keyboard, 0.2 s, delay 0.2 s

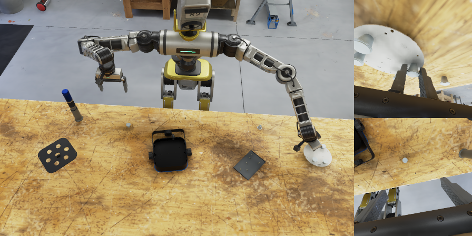R -314 960 879, 0 100 0, -100 0 7, 110. L 711 1205 707, 51 84 17, -32 1 95, 25. Base. Camera 1245, 0 81 59, 100 0 0

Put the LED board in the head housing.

L> x25
